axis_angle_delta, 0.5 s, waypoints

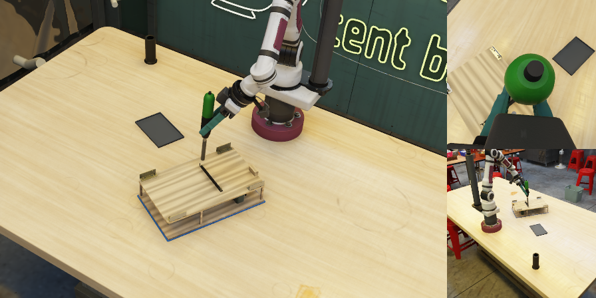R 362 -57 210, 22 -54 -81, -94 -33 -4, 30. Camera 1498 624 1301, -66 -36 -66, -52 85 5

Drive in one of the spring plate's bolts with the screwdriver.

position: 0.4 0.3 -0.5; rotation: 0.07 0.16 0.98 1.5; gripper: 0.0
